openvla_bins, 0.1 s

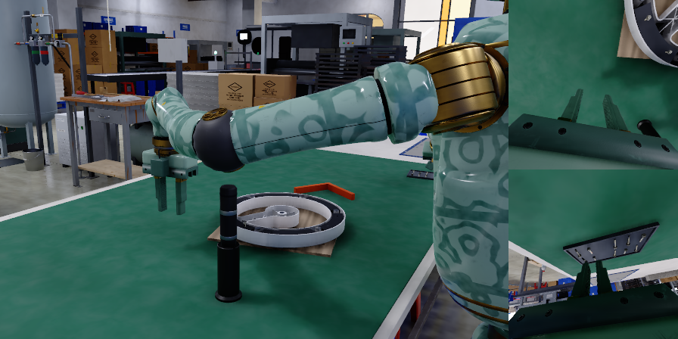R 654 -6 1561, 32 54 78, -88 -13 45, 12. L -178 80 960, -1 97 24, 90 11 -43, 38. Base. Camera 417, 1 -97 -25

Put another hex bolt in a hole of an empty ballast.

128 128 129 128 128 128 28 128 128 128 128 128 128 87 128 128 128
